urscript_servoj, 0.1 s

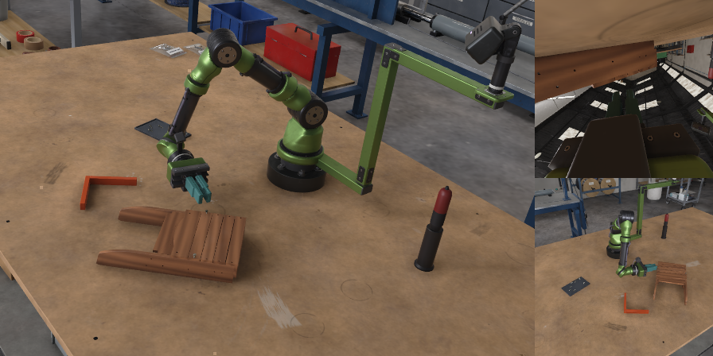R joints 15 50 -11 115 40 118 -26, 369 62 845, 18 98 -10, -98 18 0, 11. Camera 1159 1131 1696, -59 -63 -51, -77 62 11
servoj([0.2556, 0.8664, -0.1995, 2.0140, 0.7011, 2.0536, -0.4566])
rq_move(225)

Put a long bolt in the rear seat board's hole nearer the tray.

servoj([0.3087, 0.8445, -0.2441, 1.9261, 0.5110, 2.0573, -0.4012])
